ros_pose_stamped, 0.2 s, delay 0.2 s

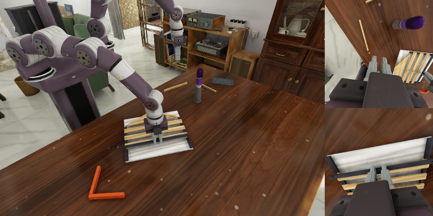R 573 -53 816, 0 0 -100, -72 -70 0, 17. L 447 370 1026, 2 0 -100, 65 -76 1, 15. Base. Camera 903 -468 1423, -45 64 -63, 84 54 -5
right_pose: {position: {x: 0.5735, y: -0.0532, z: 0.8156}, orientation: {x: -0.921, y: 0.389, z: 0.003, w: 0.001}}
right_gripper: {position: 0.0168}
left_pose: {position: {x: 0.4465, y: 0.3697, z: 1.0256}, orientation: {x: 0.939, y: 0.344, z: 0.008, w: 0.003}}
left_gripper: {position: 0.0148}
base: {forward: 0.0000, left: 0.0000, turn_left: 0.000}

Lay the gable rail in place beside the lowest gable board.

right_pose: {position: {x: 0.5746, y: -0.0522, z: 0.8141}, orientation: {x: -0.921, y: 0.391, z: 0.003, w: 0.001}}
right_gripper: {position: 0.0000}
left_pose: {position: {x: 0.4465, y: 0.3700, z: 1.0255}, orientation: {x: 0.939, y: 0.345, z: 0.008, w: 0.002}}
base: {forward: -0.0001, left: 0.0000, turn_left: 0.000}
